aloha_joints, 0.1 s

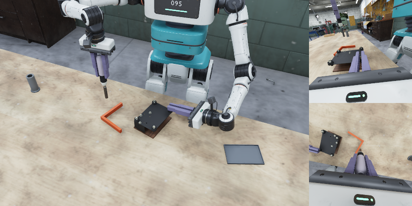R joints 90 47 -76 99 -88 104 54, 469 -233 236, -1 0 -100, -3 -100 0, 30. L joints 27 22 -24 66 -72 94 -96, 422 60 79, -27 -94 -19, -96 27 0, 8. Torso joints 357. Base. Camera 1271 244 918, -70 -22 -68, -29 96 -1
[0.465, 0.383, -0.411, 1.157, -1.265, 1.646, -1.668, 0.06, 1.564, 0.812, -1.330, 1.727, -1.535, 1.807, 0.945, 0.23, 0.357, 0.000, 0.000, 0.000]

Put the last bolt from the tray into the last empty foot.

[0.466, 0.383, -0.411, 1.157, -1.265, 1.646, -1.668, 0.17, 1.566, 0.811, -1.329, 1.728, -1.535, 1.809, 0.946, 0.00, 0.358, 0.000, 0.000, 0.000]
